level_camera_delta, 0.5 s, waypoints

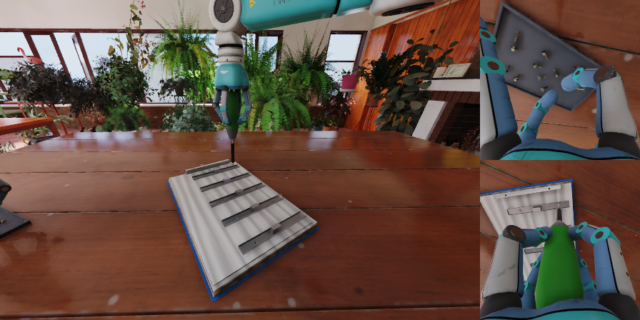R -20 83 429, 0 100 1, 93 0 -36, 27, tips 0 -21 122, 20 0 122, 0 20 122, -21 0 122. L -480 214 216, 0 100 0, 54 0 84, 11, tips 0 12 111, 91 0 113, 0 -12 111, -96 0 108. Base. Head -24 25. Camera 247, 0 42 91, 100 0 0

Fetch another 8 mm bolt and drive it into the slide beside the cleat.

R497508504500500500485t501529481i460507466m502458463r537508471 L500500500500500500499t500500500i503500496m500500500r501500500 B500500500 E499500
